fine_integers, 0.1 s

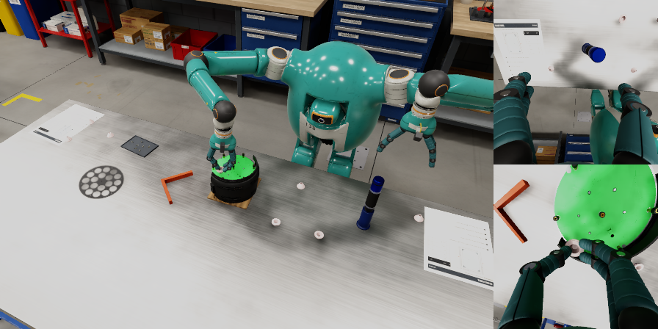R 493 -277 159, 5 -9 -99, -40 91 -10, 10, tips 0 -15 146, 12 13 147, -12 13 147. L 381 301 327, 1 0 -100, 0 -100 0, 126, tips 0 75 145, 12 -74 147, -12 -74 147. Base. Camera 1301 191 1007, -68 -31 -67, -41 91 -1
49259,-27738,15947,-6320,30472,-1524,1031,0,-1456,14619,1151,1279,14667,-1152,1290,14690,38051,30135,32657,-31394,32,-107,12610,0,7513,14545,1152,-7406,14654,-1151,-7406,14654,0,0,0

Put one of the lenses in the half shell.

49259,-27737,14646,-6323,30469,-1519,0,0,-941,14424,1151,915,14528,-1152,917,14549,38059,30144,32653,-31392,32,-106,12610,0,7515,14544,1152,-7407,14654,-1151,-7407,14654,1,-20,0
